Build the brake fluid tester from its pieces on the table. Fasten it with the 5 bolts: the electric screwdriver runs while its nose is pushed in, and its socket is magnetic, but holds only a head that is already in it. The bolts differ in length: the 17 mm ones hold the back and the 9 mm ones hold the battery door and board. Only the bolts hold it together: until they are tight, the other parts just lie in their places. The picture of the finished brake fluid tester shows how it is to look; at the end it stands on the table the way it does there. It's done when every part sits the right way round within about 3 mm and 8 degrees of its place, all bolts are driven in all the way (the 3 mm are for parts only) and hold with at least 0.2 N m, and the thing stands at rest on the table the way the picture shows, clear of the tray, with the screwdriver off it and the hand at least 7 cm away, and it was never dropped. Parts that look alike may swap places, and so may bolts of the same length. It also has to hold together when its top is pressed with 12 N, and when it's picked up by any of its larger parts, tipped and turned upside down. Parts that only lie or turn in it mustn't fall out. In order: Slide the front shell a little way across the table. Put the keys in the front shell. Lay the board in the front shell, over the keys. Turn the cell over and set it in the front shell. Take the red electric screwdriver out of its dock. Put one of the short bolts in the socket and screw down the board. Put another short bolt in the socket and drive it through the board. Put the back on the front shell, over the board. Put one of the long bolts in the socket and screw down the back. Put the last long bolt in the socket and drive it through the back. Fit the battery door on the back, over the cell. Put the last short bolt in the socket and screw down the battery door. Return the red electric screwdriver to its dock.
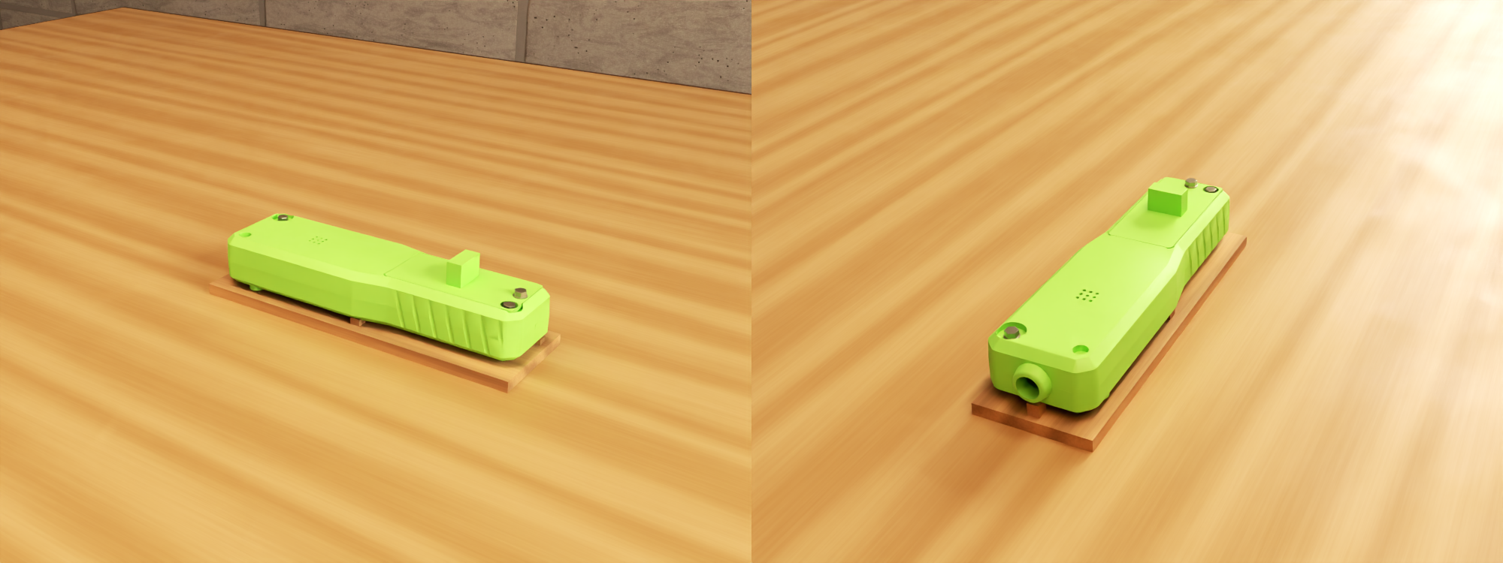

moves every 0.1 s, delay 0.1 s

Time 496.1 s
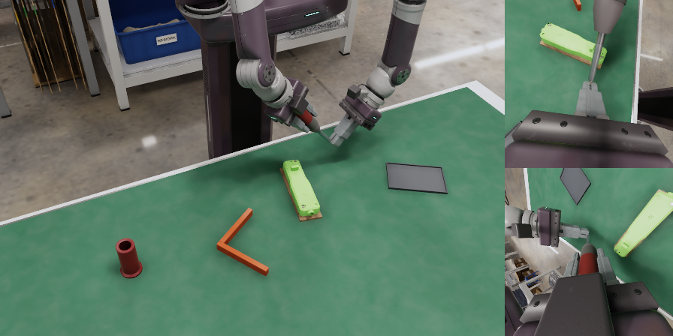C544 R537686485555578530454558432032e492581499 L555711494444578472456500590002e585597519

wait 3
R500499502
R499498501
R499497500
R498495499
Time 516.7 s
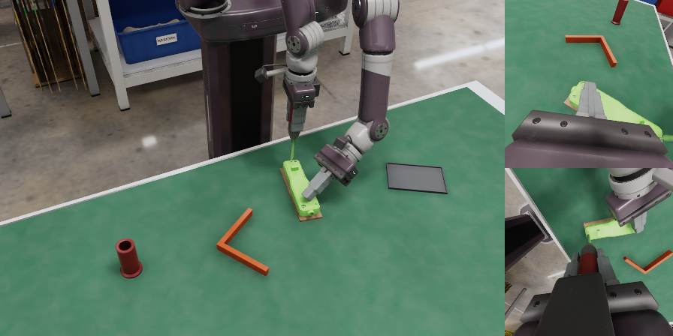C544 R529692488498600500521500402032e507573512 L535719453433553448439501580000e570626511

R500501501
R499501500
R499502500
R500503500
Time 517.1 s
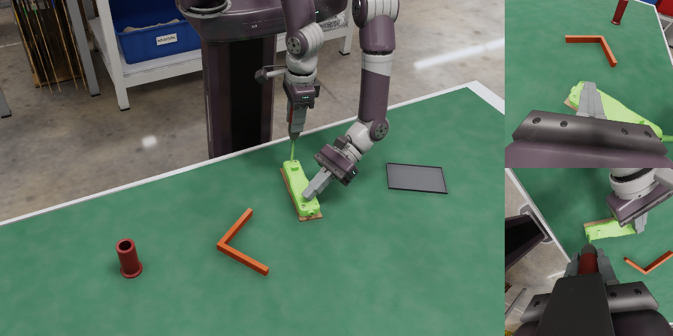C544 R529693488498600500521501402032e507574512 L535719453433553448439501580000e570626511

hold
hold
hold
hold
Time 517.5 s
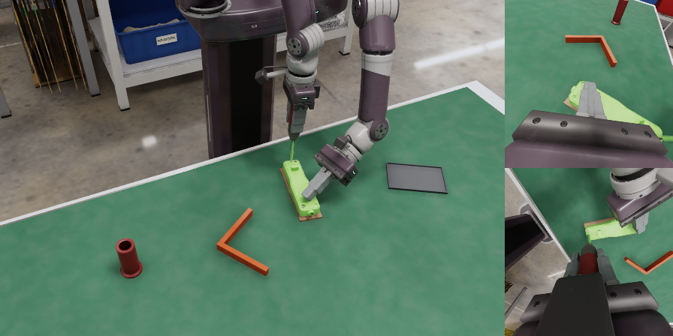C544 R529693489497600501521501402032e508574512 L535719453433553448439501580000e570626511

hold
hold
R499500499
hold
